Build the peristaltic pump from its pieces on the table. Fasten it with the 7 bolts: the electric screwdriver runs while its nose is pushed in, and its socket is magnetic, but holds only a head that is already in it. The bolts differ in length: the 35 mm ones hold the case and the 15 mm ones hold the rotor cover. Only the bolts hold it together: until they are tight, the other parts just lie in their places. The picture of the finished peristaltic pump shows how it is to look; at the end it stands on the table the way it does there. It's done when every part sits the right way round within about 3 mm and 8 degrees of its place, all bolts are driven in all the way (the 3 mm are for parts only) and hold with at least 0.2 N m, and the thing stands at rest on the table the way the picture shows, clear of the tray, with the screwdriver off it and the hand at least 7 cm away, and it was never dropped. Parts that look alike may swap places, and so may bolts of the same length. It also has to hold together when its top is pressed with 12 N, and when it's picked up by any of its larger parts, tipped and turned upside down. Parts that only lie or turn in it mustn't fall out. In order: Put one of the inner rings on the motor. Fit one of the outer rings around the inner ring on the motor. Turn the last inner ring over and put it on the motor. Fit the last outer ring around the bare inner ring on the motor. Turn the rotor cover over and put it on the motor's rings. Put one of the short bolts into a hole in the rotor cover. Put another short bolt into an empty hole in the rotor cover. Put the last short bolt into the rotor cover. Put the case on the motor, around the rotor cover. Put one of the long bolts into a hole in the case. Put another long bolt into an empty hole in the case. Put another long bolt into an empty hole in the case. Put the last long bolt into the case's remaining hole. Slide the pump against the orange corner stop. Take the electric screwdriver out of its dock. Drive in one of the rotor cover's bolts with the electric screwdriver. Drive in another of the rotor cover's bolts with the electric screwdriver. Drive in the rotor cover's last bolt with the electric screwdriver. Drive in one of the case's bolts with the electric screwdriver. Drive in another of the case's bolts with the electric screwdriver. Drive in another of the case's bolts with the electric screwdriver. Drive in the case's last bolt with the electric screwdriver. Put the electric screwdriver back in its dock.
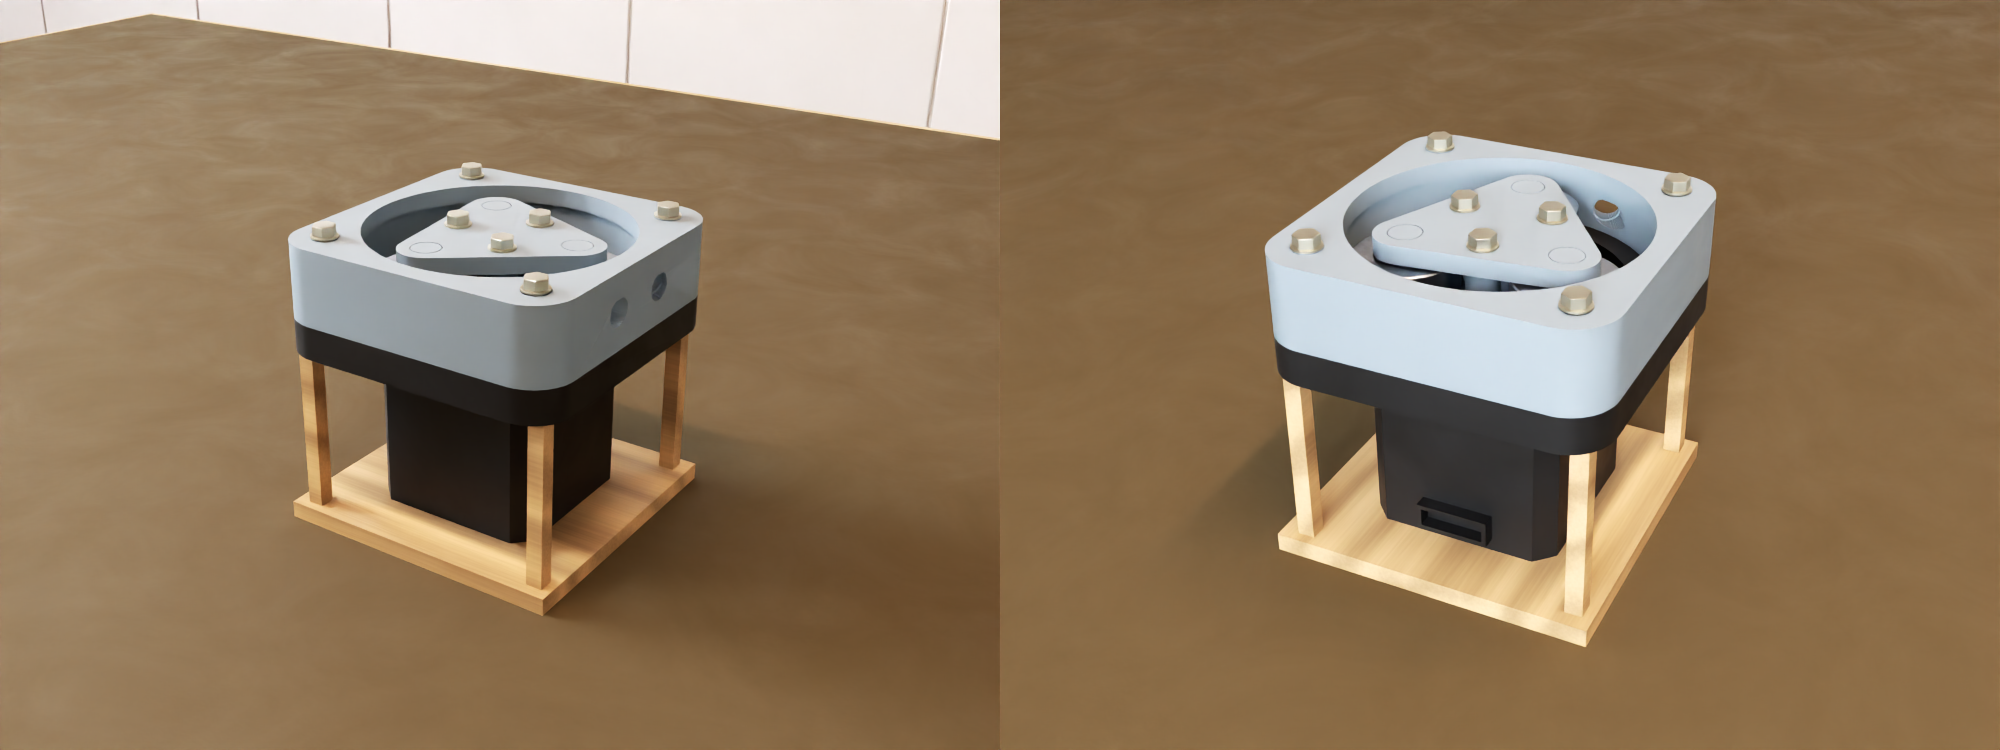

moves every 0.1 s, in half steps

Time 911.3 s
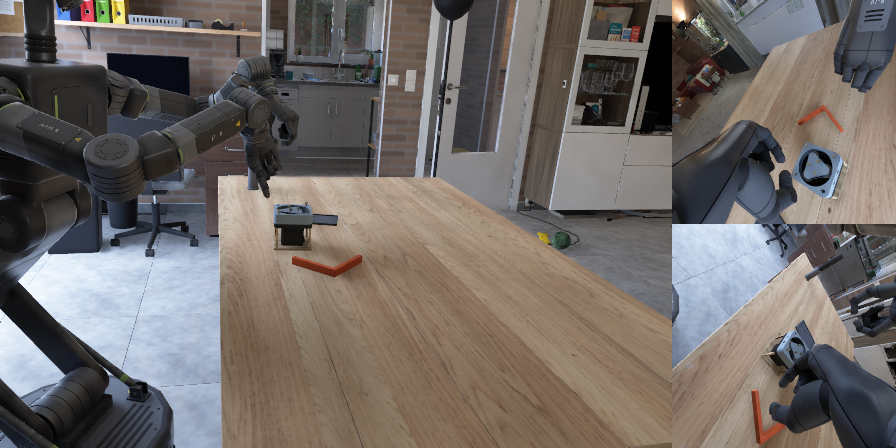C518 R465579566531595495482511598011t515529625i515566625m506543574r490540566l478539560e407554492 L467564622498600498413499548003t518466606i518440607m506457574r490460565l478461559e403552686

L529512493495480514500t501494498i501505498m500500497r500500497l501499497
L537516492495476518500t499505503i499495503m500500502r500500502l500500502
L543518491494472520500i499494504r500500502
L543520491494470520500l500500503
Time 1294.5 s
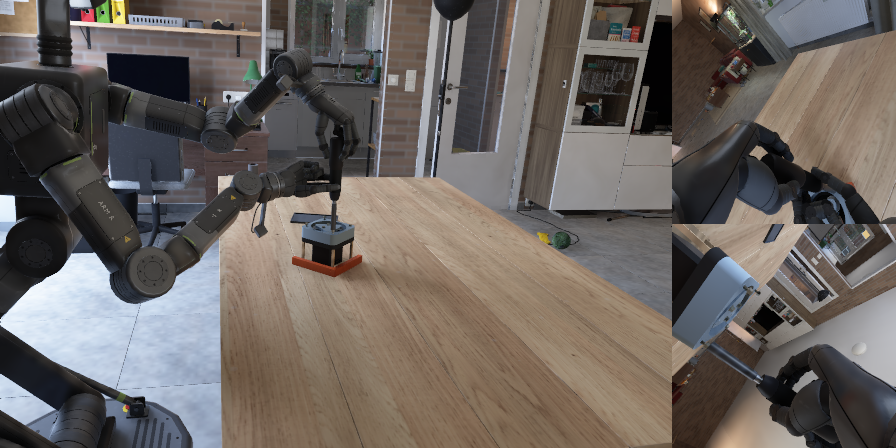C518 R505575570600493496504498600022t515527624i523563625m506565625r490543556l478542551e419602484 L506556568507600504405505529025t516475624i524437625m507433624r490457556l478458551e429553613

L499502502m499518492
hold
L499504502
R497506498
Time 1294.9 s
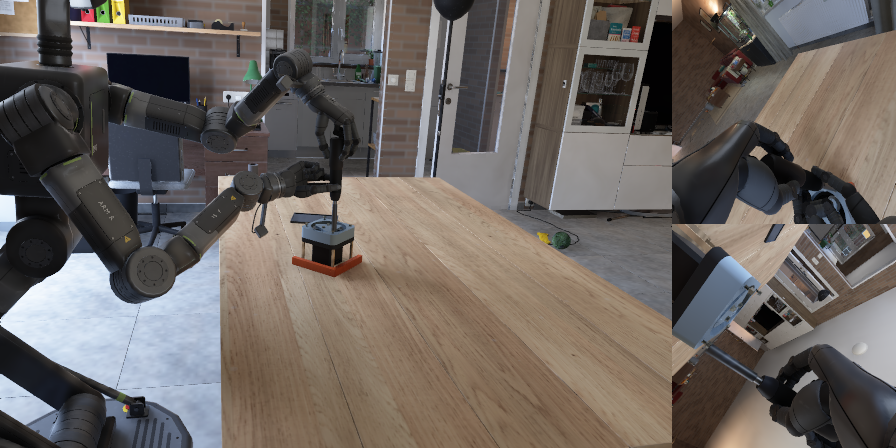C518 R505575570600493496504498600022t514527624i523563625m506564625r490543556l478542551e419602484 L506556568507600504405506529025t516475624i524437625m506433624r490457556l478458551e429553614

hold
L499502502
hold
R496506499
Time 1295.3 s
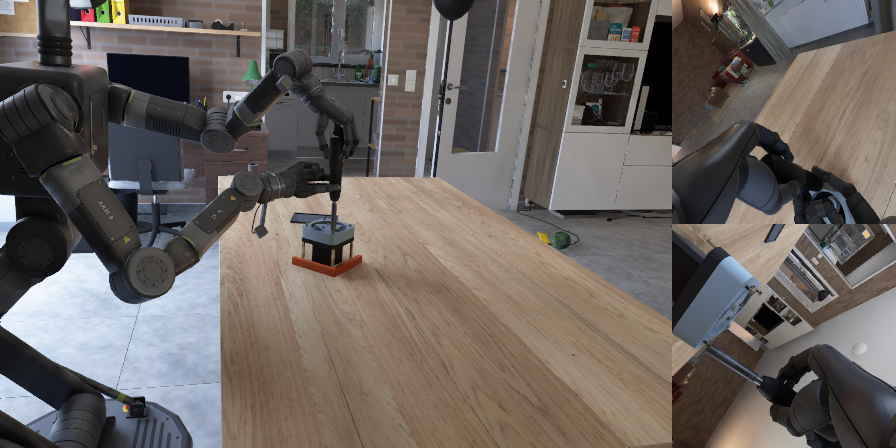C518 R505575570600493496504498600022t514527624i523563625m506564625r490543556l478542551e419602484 L506556568507600504405505529025t516475624i524437625m506433624r490457556l478458551e429553614

L499504502
hold
R497508498 L501502503
hold
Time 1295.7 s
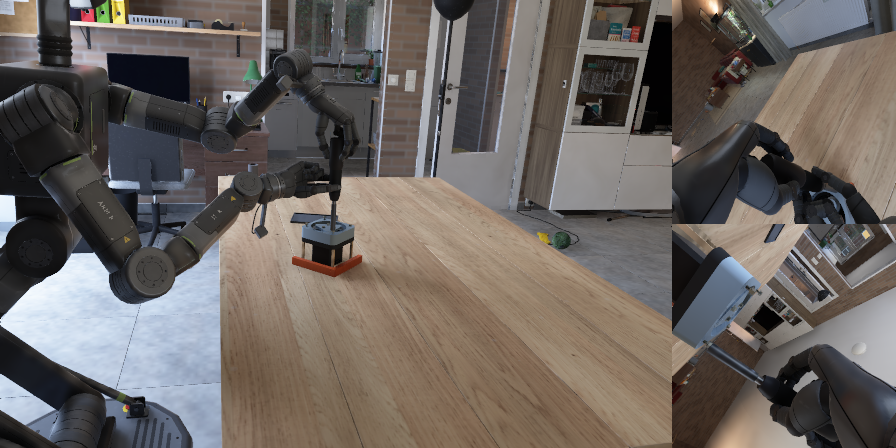C518 R505575570600493496504498600022t514527624i523563625m506564625r490543556l478542551e419602484 L506556568507600504405506529025t516475624i524437625m506433624r490457556l478458551e429553614

L499502502501500498500
hold
hold
L499504502
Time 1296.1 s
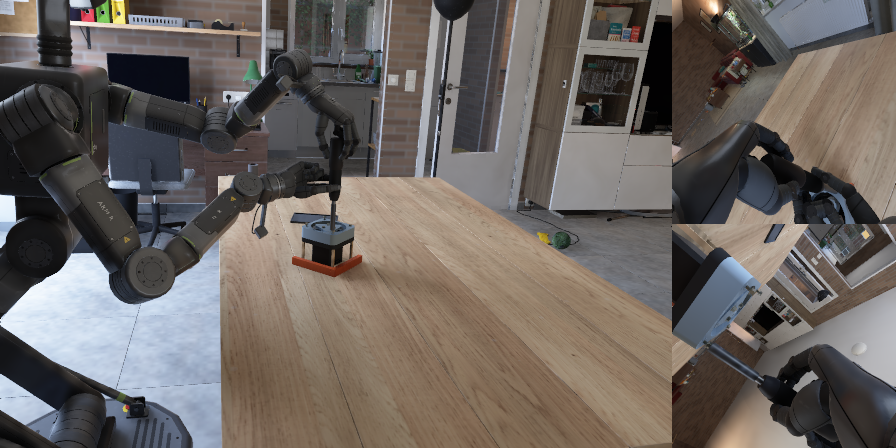C518 R505575570600493496503498600021t514528624i523563625m506565625r490543556l478542551e419602484 L506556568507600504405506529025t515475624i524437625m506433624r490457556l478458551e429553614

hold
hold
hold
R496506502
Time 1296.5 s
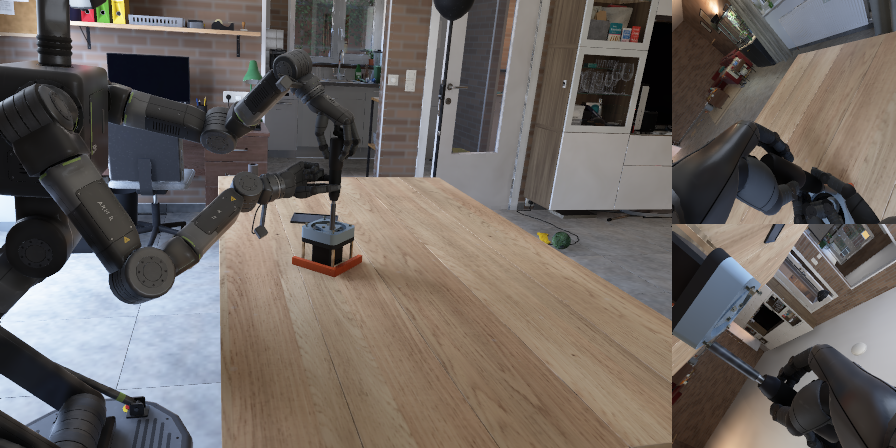C518 R505575570600493496503497600021t515528624i523564625m506565625r490543556l478542551e419602484 L506557568507600504405506530025t515475624i524437625m506433624r490457556l478458551e429553614

hold
L501502503
hold
Lt501467487
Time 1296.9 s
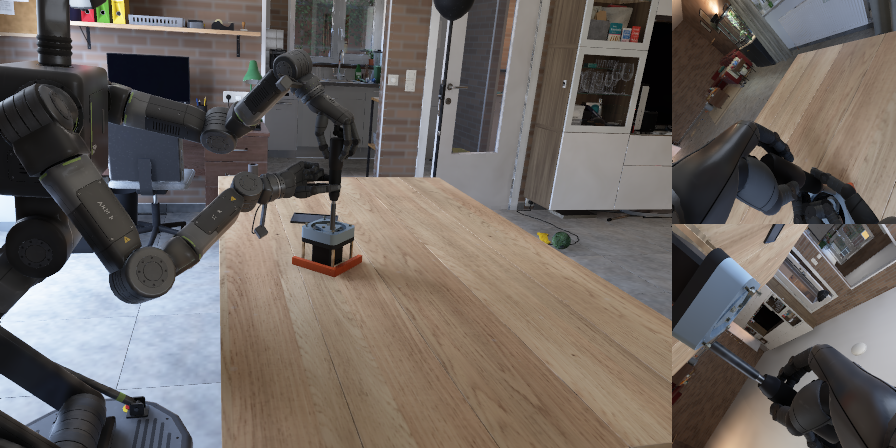C518 R505575570600493496503498600021t515528624i523564625m506565625r490543556l478542551e419602484 L506557568507600504405506529025t515475624i524437625m507433624r490457556l478458551e429553614

R496508499
hold
hold
Rt506531488
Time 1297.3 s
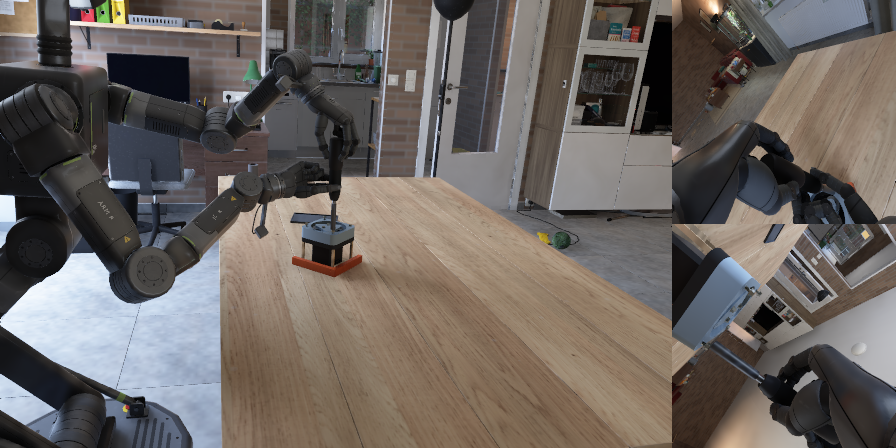C518 R505575570600493496503497600021t515528624i523564625m506565625r490543556l478542551e419602485 L506557568507600504405506529025t515475624i524437625m506433624r490457556l478458551e429553614

R494506498
L499504502
hold
R496508499m500484492
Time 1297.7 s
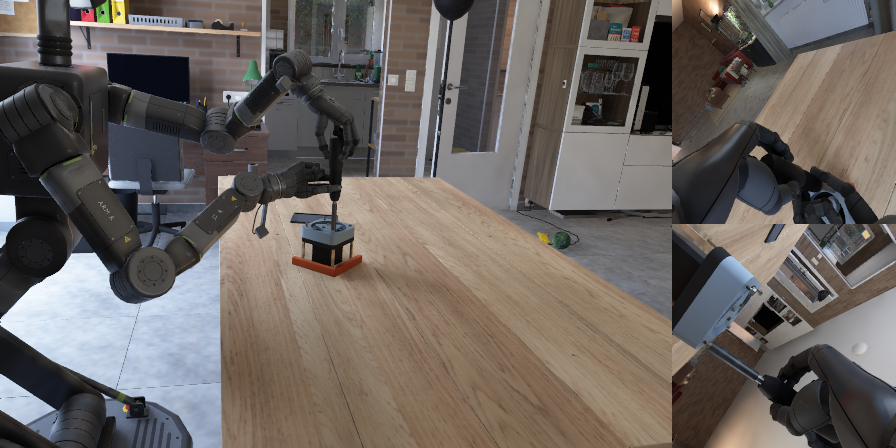C518 R506575570600493496504498600021t515528624i523563625m506564625r490543556l478542551e419602484 L506557568507600504405506529025t515475624i524437625m507433624r490457556l478458551e429553614

hold
hold
R493506500
L499502502
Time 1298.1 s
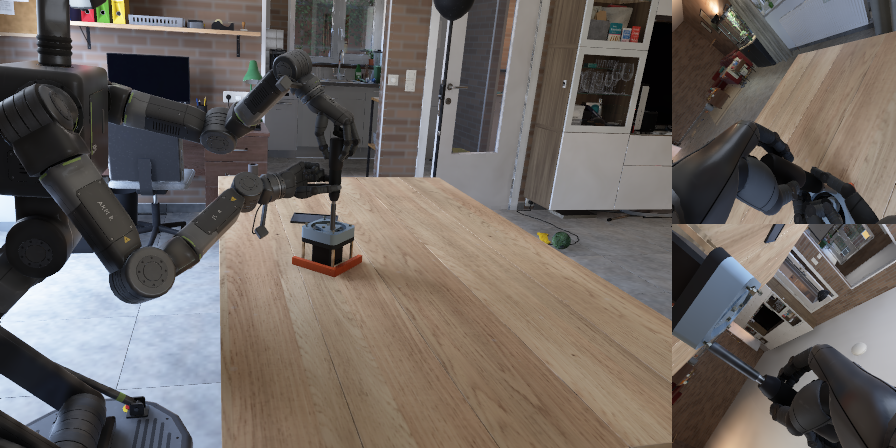C518 R505575570600493496503498600020t515528624i523563625m506564625r490543556l478542551e419602484 L506557568507600504405506529025t515475624i524437625m507433624r490457556l478458551e429553614

Rm499484493 Lt501467487
hold
R493508500
L501504503
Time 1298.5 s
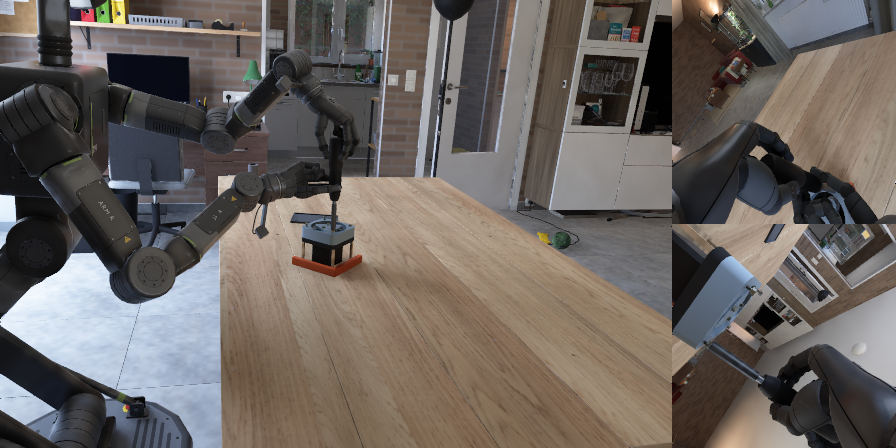C518 R506575570600493496504498600020t515529624i523563625m506564625r490543556l478542551e419602484 L506557568507600504405506529025t515475624i524437625m507433624r490457556l478458551e429553614

hold
hold
R493506500 Lt502467487
L499502502
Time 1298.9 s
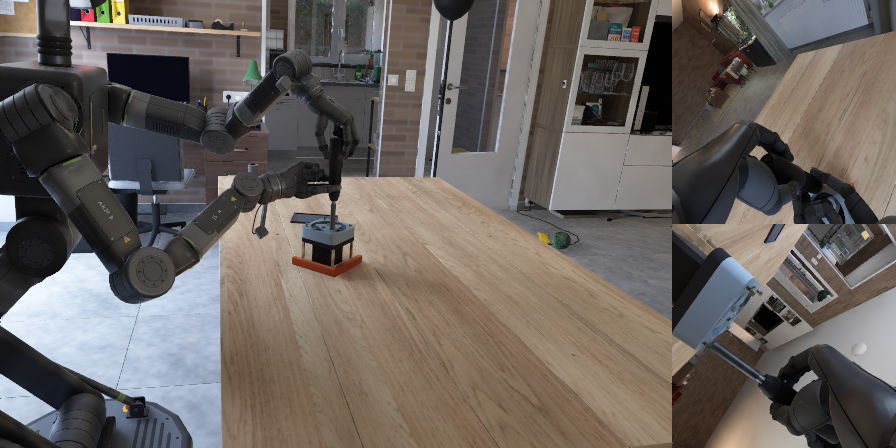C518 R506575570600493496503498600020t515529624i523563625m506564625r490543556l478542551e419602484 L506557568507600504405506530025t515475624i524437625m507433624r490457556l478458551e429553614

L501502503
hold
hold
Le498538443
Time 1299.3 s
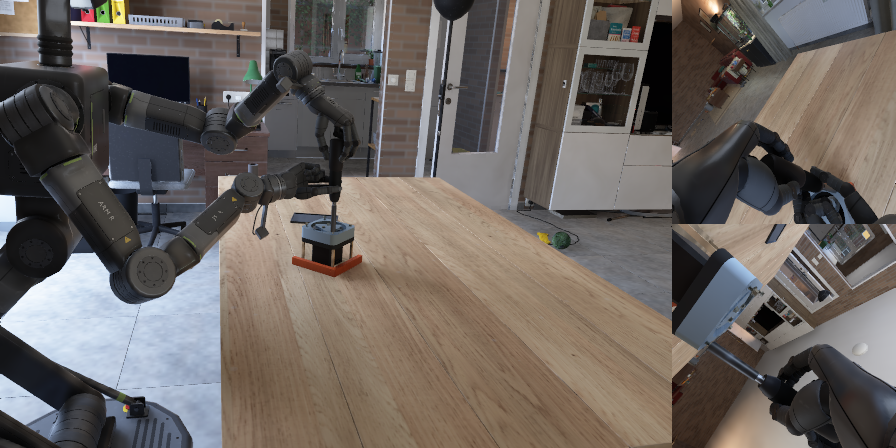C518 R506576570600493496504498600020t515529624i523563625m506564625r490543556l478542551e419602484 L506557568507600504405506530025t515475624i524437625m507433624r490457556l478458551e429553614

hold
hold
R493504500 L501500503
R492508502 L499504504
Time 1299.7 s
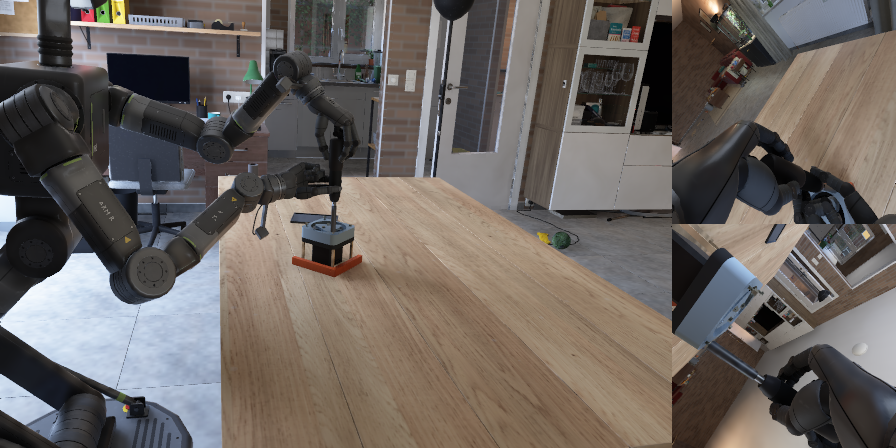C518 R506576570600493496504498600020t515529624i523563625m506564625r490543556l478542551e419602484 L506557568507600504405506530025t515475624i524437625m507433624r490457556l478458551e428558606

hold
R493508500 L499504502
hold
R493508500 L501504503
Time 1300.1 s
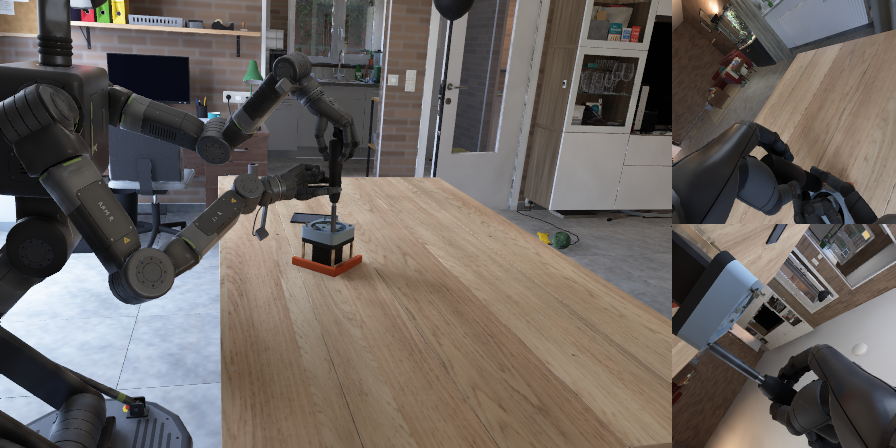C518 R506576570600493496504498600020t515529624i523563625m506564625r490543556l478542551e419602484 L506558568507600504405506529025t515475624i524437625m507433624r490457556l478458551e428559607

L501504503
R493508500 L501506503
R493508500
R493510500 Lm499517493
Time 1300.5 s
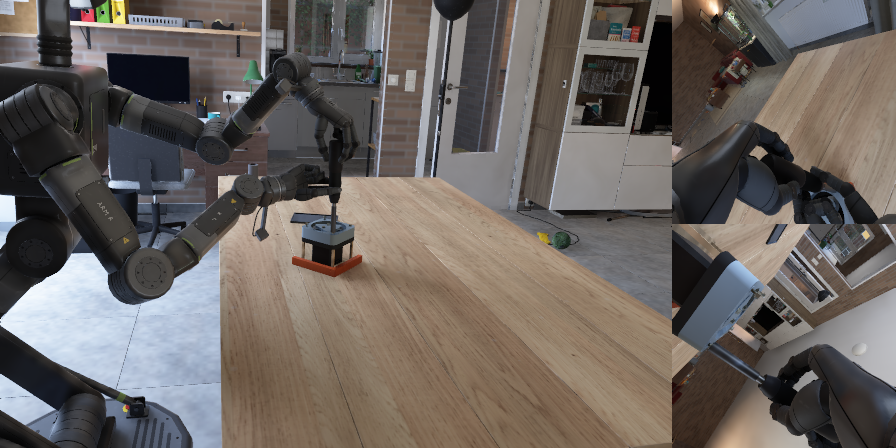C518 R506577570600493496504498600020t515529624i523563625m506564625r490543556l478542551e418602484 L506558568508600504405506530025t515475624i524437625m507433624r490457556l478458551e428559607

L501506503
hold
hold
R493510500 L501506503
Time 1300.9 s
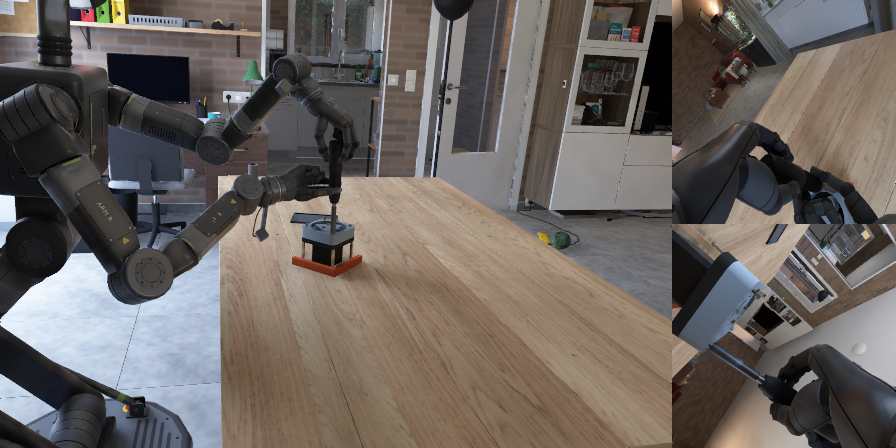C518 R506577570600493496503498600020t515529624i523563625m506564625r490543556l478542551e418602485 L506558568507600504405506530025t515475624i524437625m506433624r490457556l478458551e428559607

hold
hold
hold
R493510500 L501506503
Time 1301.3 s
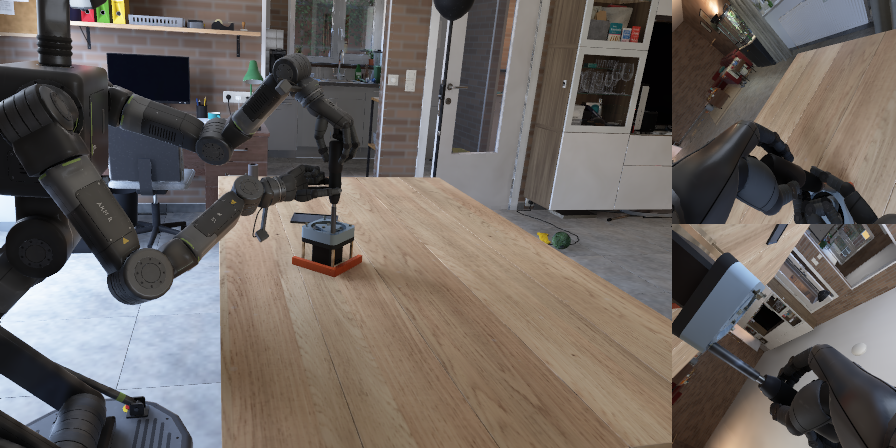C518 R506577570600493496503498600020t515529624i523563625m506564625r490543556l478542551e418602485 L506558568507600504405506530025t515475624i524437625m506433624r490457556l478458551e428559607

hold
hold
hold
R493510500 L501506503
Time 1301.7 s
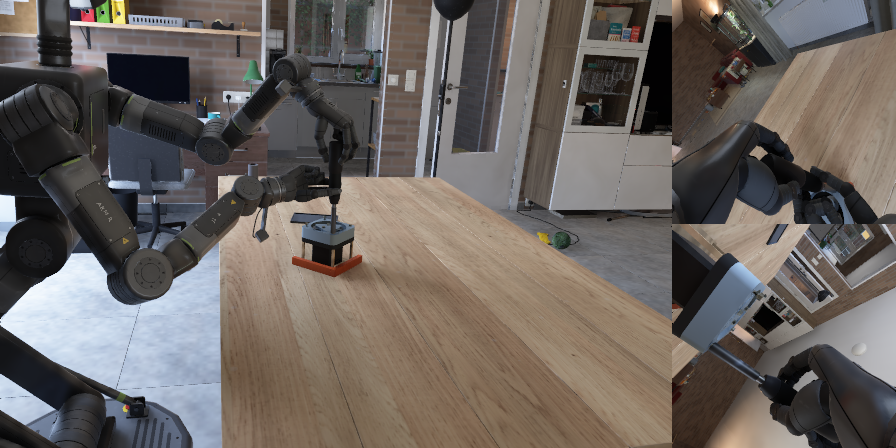C518 R506577570600493496503498600020t515529624i523563625m506564625r490543556l478542551e418603485 L506559568507600504405506530025t515475624i524437625m506433624r490457556l478458551e428559607

hold
hold
hold
R493510500
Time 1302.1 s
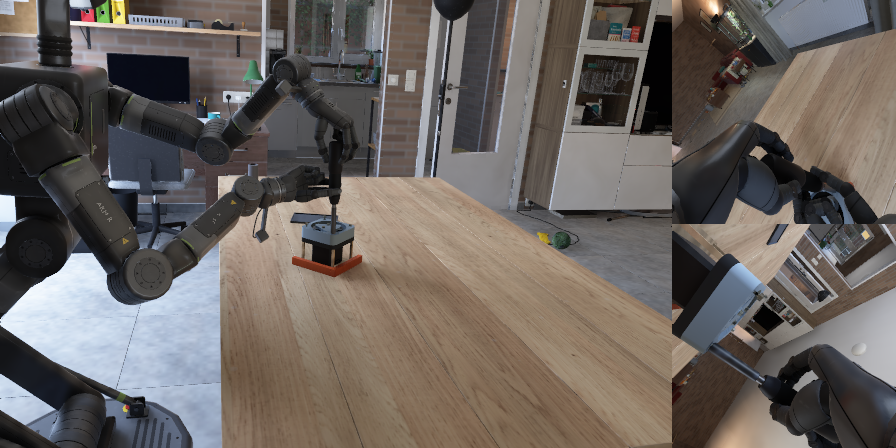C518 R506577570600493496503498600020t515528624i523563625m506564625r490543556l478542551e418603485 L506559568507600504405506529025t517475624i524437625m506433624r490457556l478458551e428560607

R493510500t505532487i498482493m499486494 L501506503i497514495
Ri498484494 Lt493467488
Li498514495m500515494
Rt506531487
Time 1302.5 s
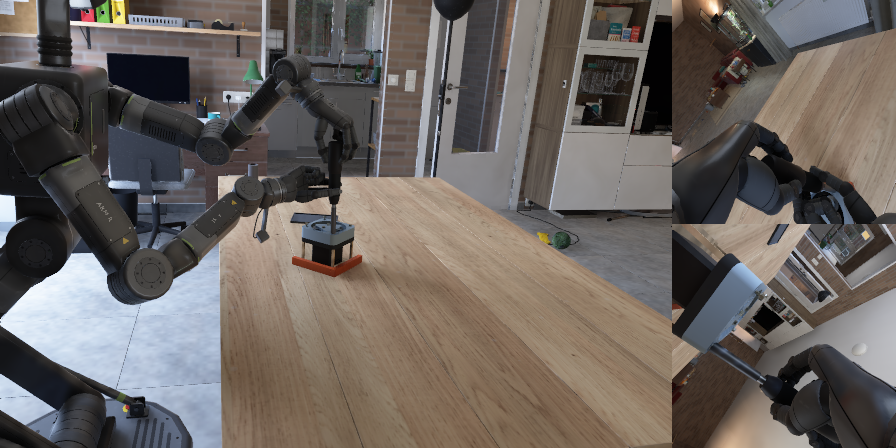C518 R506578570600493496503498600018t514529624i523562625m506563624r490543556l478542551e418603485 L506559568507600504405506529025t519476624i522437625m506435624r490457556l478458551e428560607

Rm500485493
R490510500i498482493 Lt497466487i499512496m500514494
Rt507529488
Lt497466487
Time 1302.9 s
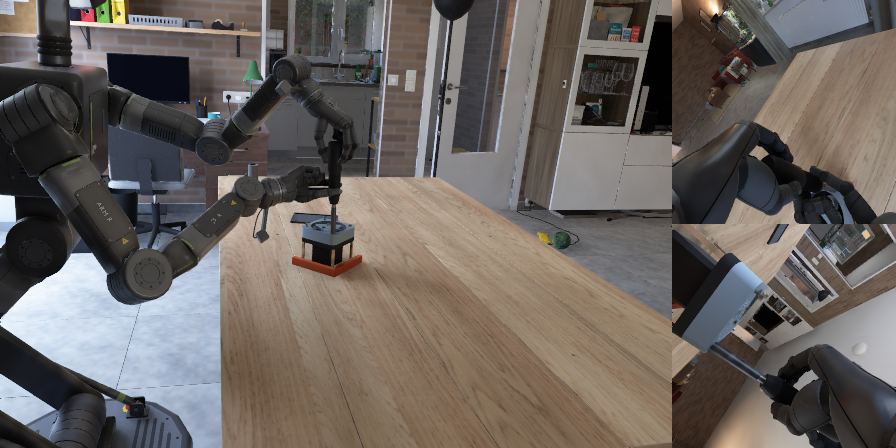C518 R506577570600493496504497600018t515530624i524562625m507564625r490543556l478542551e418603485 L505559568507600504405506529025t517476624i523438625m507435624r490457556l478458551e428559607

hold
hold
Lt496466487
hold
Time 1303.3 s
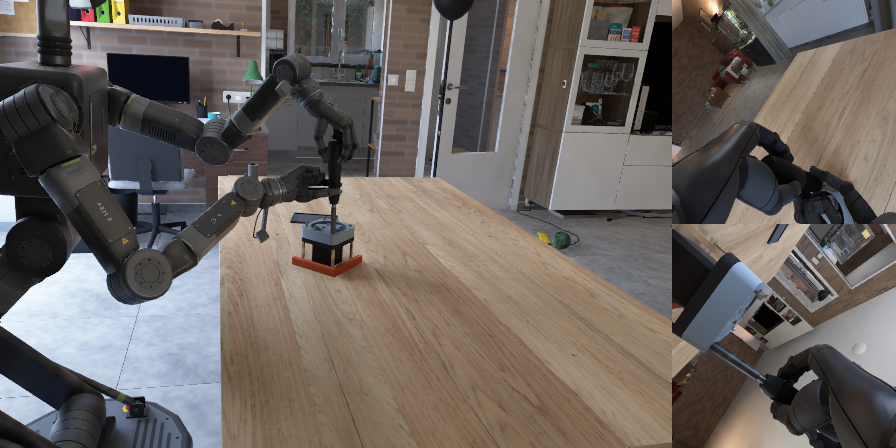C518 R506577570600493496504497600018t515530624i524562625m507564625r490543556l478542551e418603485 L505559568507600504405506529025t517476624i523438625m507434624r490457556l478458551e428559607

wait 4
R492510502
Rm498484492
Rt507529488
hold
Li498511496
hold
Le495518475
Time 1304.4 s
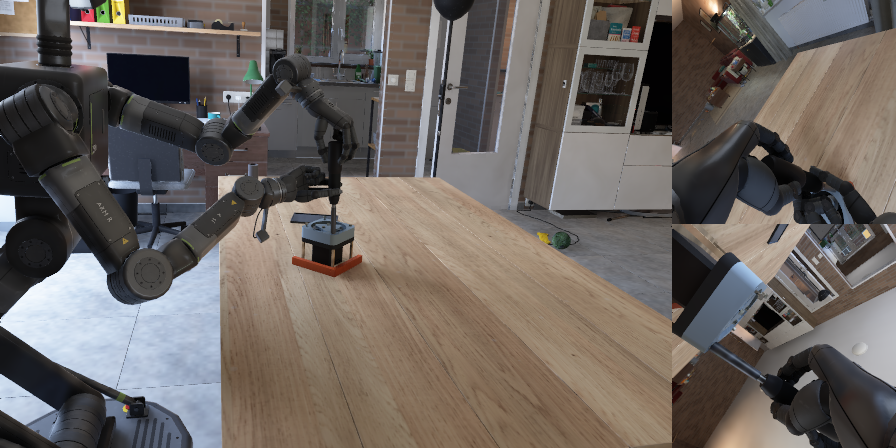C518 R506577570600493496504497600018t515530623i525562625m507564625r490543556l478542551e418603485 L505559568507600504405506529025t517476624i523438625m507434624r490457556l478458551e428559607

Rt507527489m499485493 Lt495467488i498510497m499513495
R490508500t507525490i496483493m499486493 L502504501t495469489i499509497m499512495
R490506500t507524492i496484494m499487494 L502502501t495470490e500498510
R491504503t507522492i497484494 L502498504t494471491i499508498m499511496
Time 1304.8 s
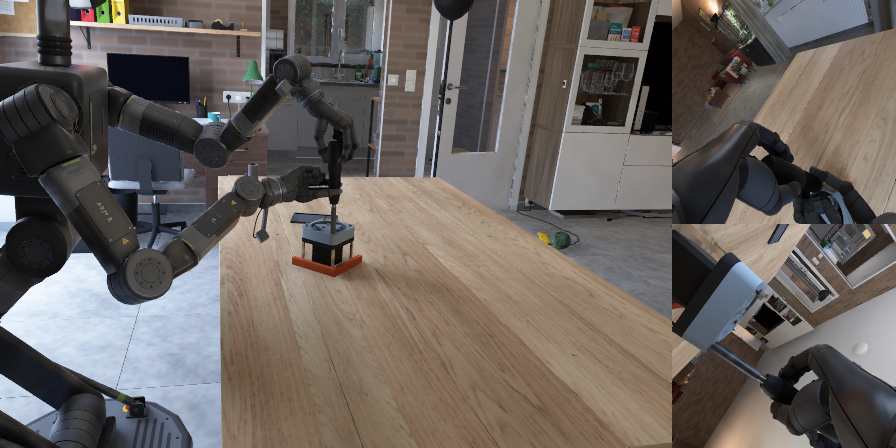C518 R506577569600493496504498600018t515530623i523562625m506564625r490543556l478542551e418603485 L506559568507600504405505529025t516476624i524438625m507434624r490457556l478458551e428561604

R489500502i499485494 L502496504t494472491e502492518
R489496502t507521493 L501492503t495473491i498507498
R489494502t506520493m499487494 L498490503t495473491m499511496e503488517
R489492502 L499488502
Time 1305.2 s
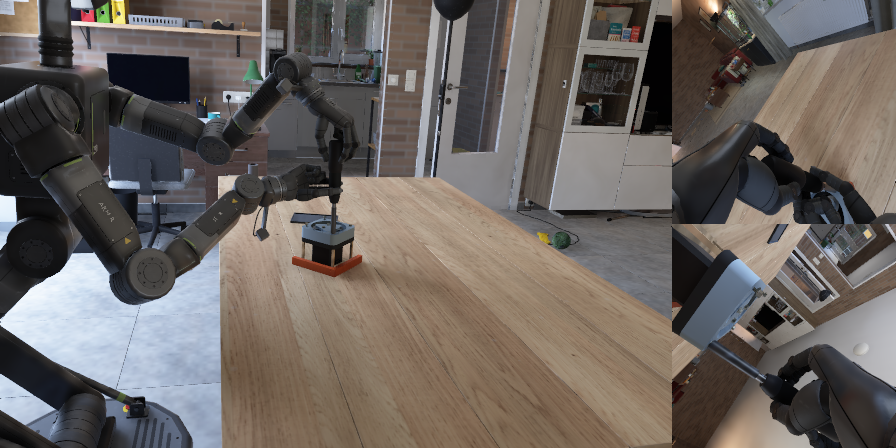C518 R506577570600493496504498600018t515530623i524562625m506564625r490543556l478542551e419602485 L506558568507600504404505529026t516477624i523438625m507434624r490457556l478458551e428559607

R489490502m499488494 L501488503e501484516
R489490502t505519494 L501486503i499507498
R488486504 L498482503t495474492e504482515
R487486501 L497482501
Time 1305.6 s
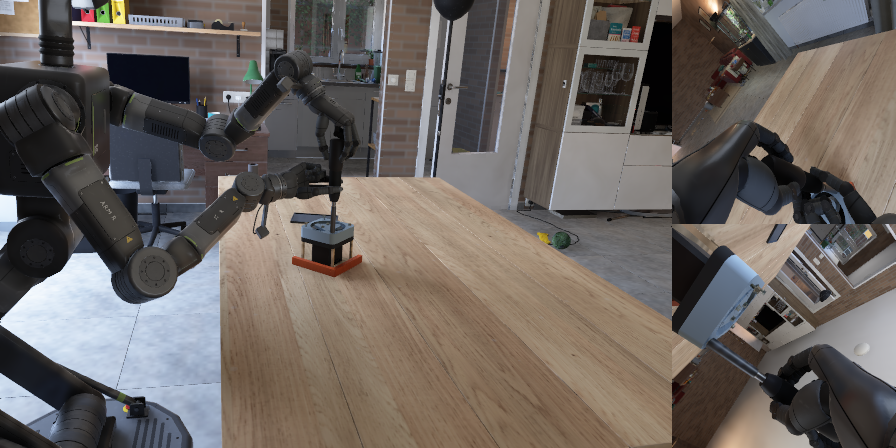C518 R506576570600494496504498600018t516530623i524562625m506564625r490543556l478542551e420602484 L506557568507600504404505529026t515476624i523438625m507434625r490457556l478458551e429556609

R488486499 L499482502e503482514
hold
hold
Rt504518494
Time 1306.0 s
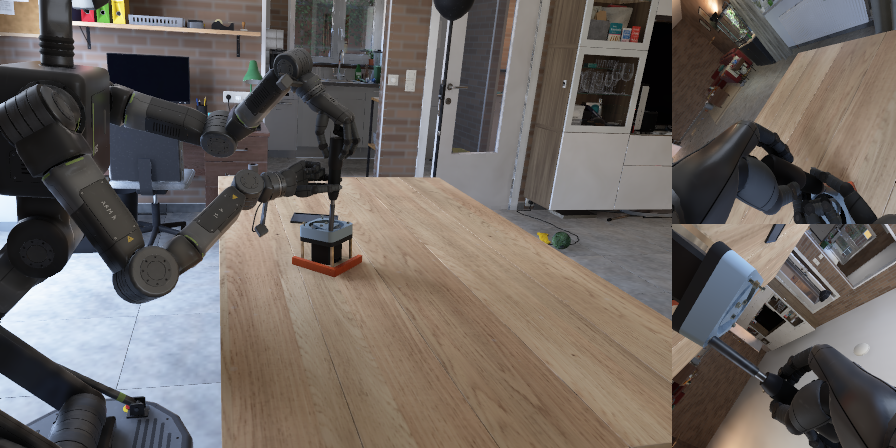C518 R506575570600494496504498600018t517531623i524563625m506564625r490543556l478542551e420601484 L506556568506600505404505529026t515476624i523437625m507433625r490457556l478458551e429555611

hold
hold
Rt503518494
hold
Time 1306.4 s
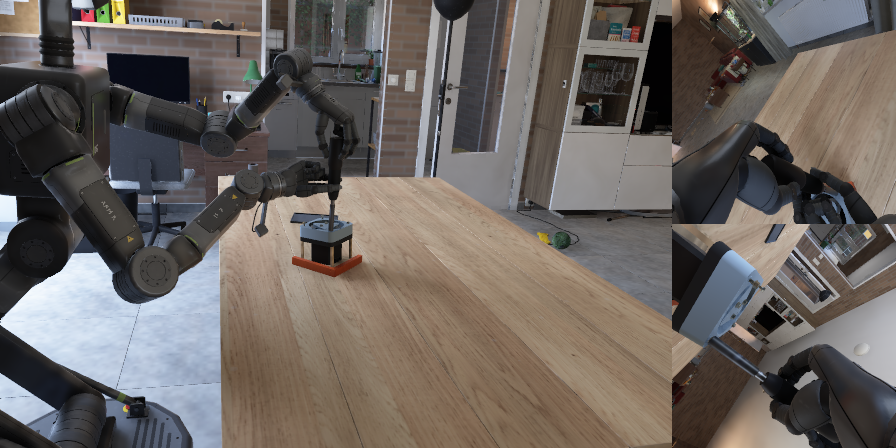C518 R506575570600494496504498600018t516531623i524563625m506564625r490543556l478542551e420601484 L506556568506600504404505529026t515476624i523438625m507433625r490457556l478458551e429555611

hold
hold
Rm499487494
R491492499501498498500t503517495
hold
Lt496474492
hold
hold
hold
hold
hold
hold
hold
Rt502517495
hold
hold
hold
hold
hold
Rm500487494
hold
Lt497474492
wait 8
Li499507498
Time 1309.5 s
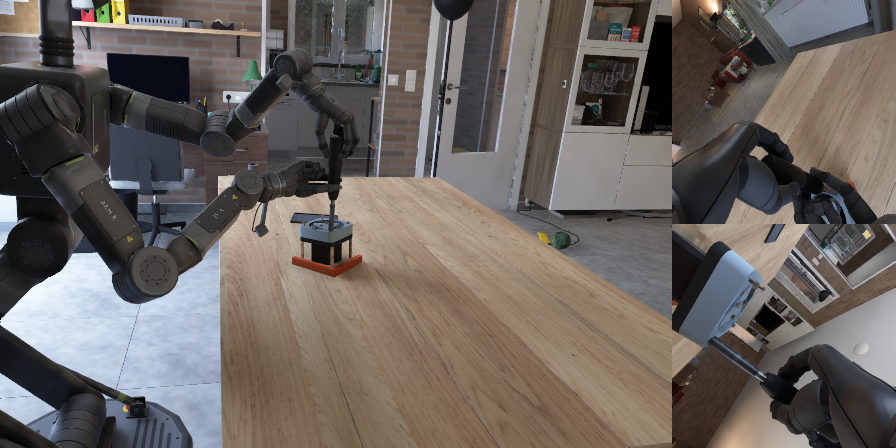C518 R506575570600494496504498600018t516531624i524563625m507564625r490543556l478542551e420601484 L506556568506600505404505529026t515476624i523438625m507433625r490457556l478458551e429555611

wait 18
Rt501517495
hold
hold
hold
hold
hold
Lt498474492
Rt502517495
hold
hold
hold
hold
hold
hold
hold
hold
hold
Lm499512495
Rm498486493 Lt498474491
hold
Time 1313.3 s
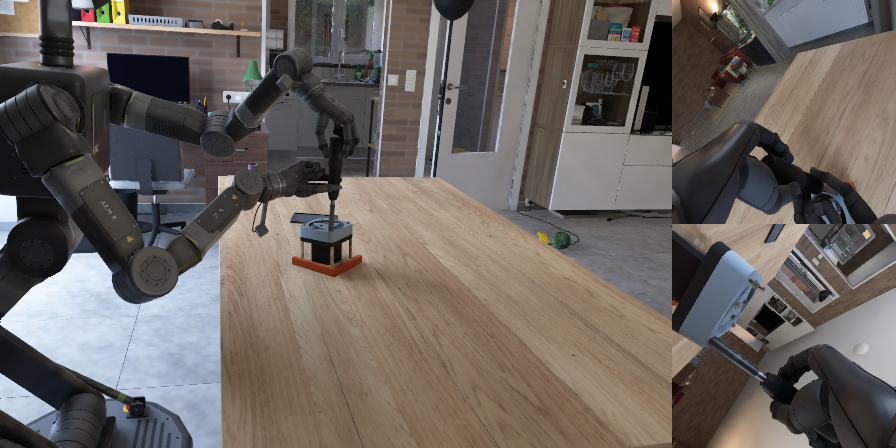C518 R506575570600494496504498600018t516531624i524563625m506564625r490543556l478542551e420601484 L506556568506600504404505529026t515476624i523437626m506433625r490457556l478458551e429555611

Rm499486493
hold
hold
hold
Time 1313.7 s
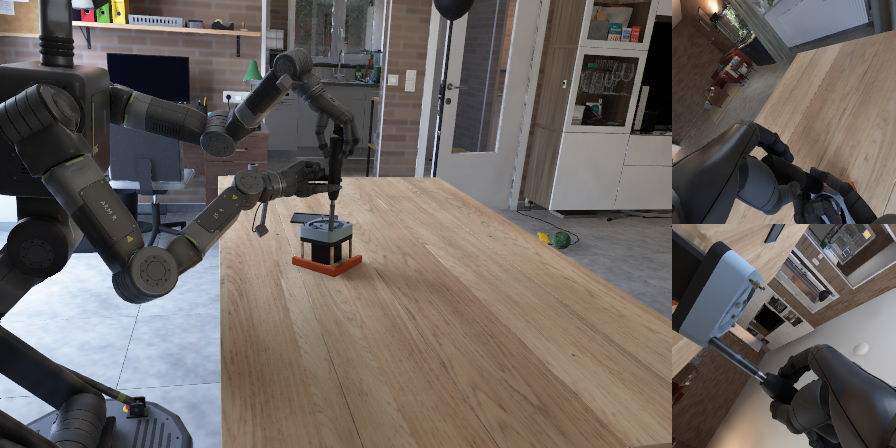C518 R506575570600494496504498600018t516531624i524563625m507564625r490543556l478542551e420601484 L506556568506600504404505529026t515476624i523437626m506433625r490457556l478458551e429555611

hold
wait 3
Lt497475492
hold
hold
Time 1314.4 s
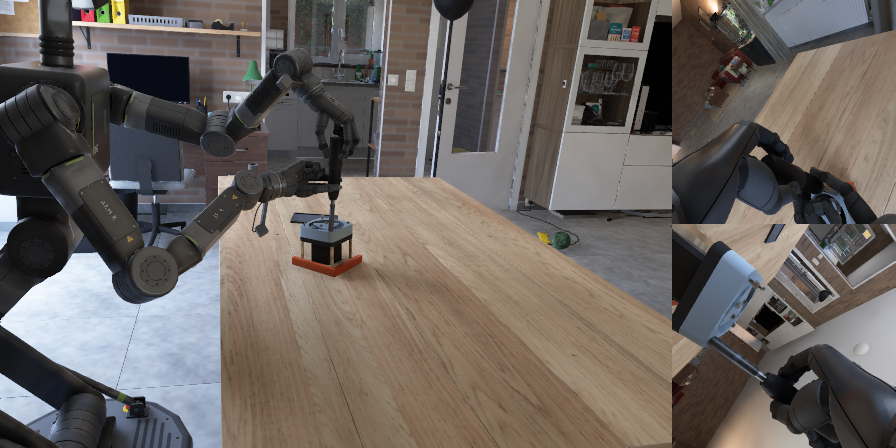C518 R506575570600494496504498600018t516531624i524563625m507564625r490543556l478542551e420601484 L506556568507600504404505529026t515476624i523437626m506433625r490457556l478458551e429555611

hold
hold
hold
hold
hold
hold
hold
hold
Rt501516495
hold
hold
Ri497485495
hold
hold
hold
hold
hold
hold
hold
hold
hold
hold
hold
hold
hold
hold
hold
hold
Lt496475492
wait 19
Lm500512494
hold
Le502490508
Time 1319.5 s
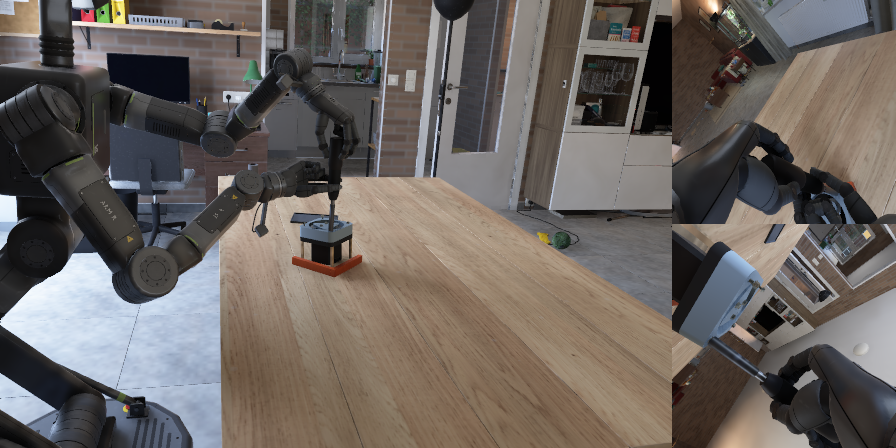C518 R506575570600494496504498600018t516531624i524563625m507564625r490543556l478542551e420601484 L506556568506600504404505529026t515476624i523437626m506433625r490457556l478458551e429555611

R494492498 Lm500512495
R495494497 L502490501e501484513
R495494497 L503490499
R495494497 L503490499
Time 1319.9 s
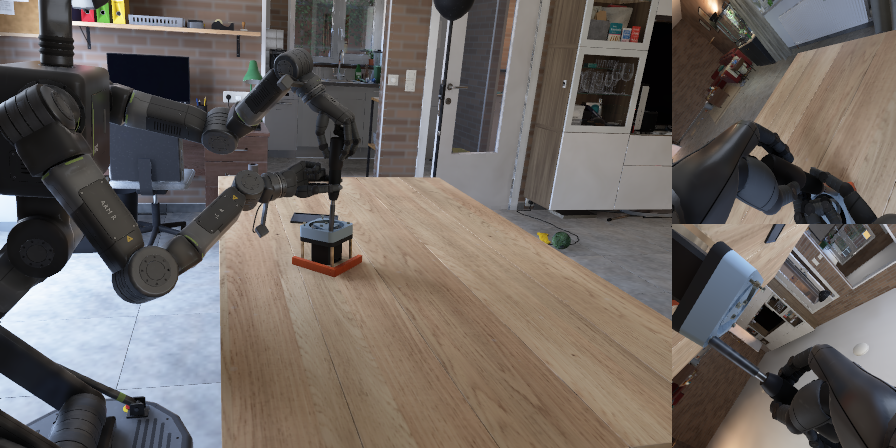C518 R506575570600494496504498600018t516531624i524563625m507564625r490543556l478542551e420601484 L506556568506600505404505529026t515476624i523437626m507433625r490457556l478458551e429553613

R496496495 L503492499
hold
R497496498 L502492501
R497496498m498485492 L502492501
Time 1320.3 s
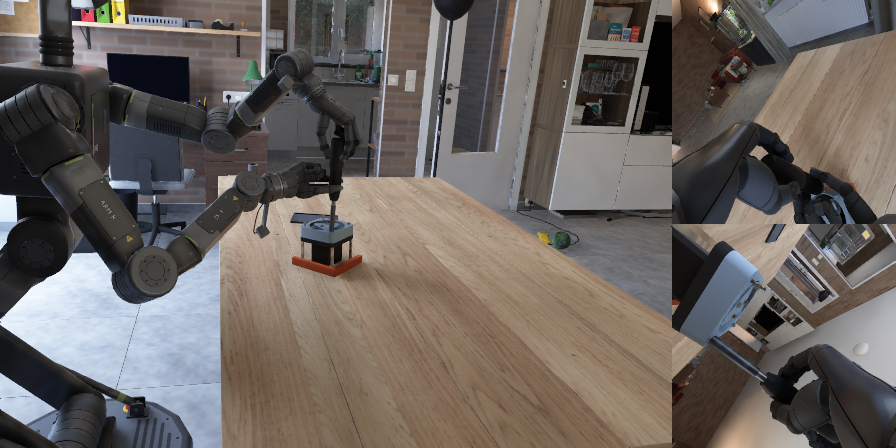C518 R507575570600494496504498600018t516531624i524563625m507564625r490543556l478542551e420601484 L506556568506600504404505529026t515476624i523437626m507433625r490457556l478458551e429553612

R495496497i498486495 L502492501i499507497
R494496498 L502494501
R496498499t502517495m500487494
L502496501
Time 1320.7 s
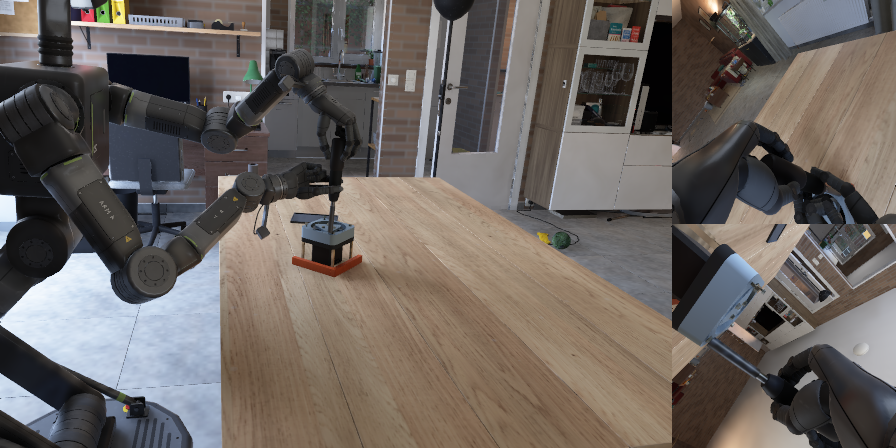C518 R507576569600494496504498600017t515530624i524561625m505563624r490543556l478542551e420601484 L507557568506600504404505529026t516476624i523437625m507433625r490457556l478458551e429553612

R496496499
R496498499 L500496500
hold
R496498499 L502496501
L502496501
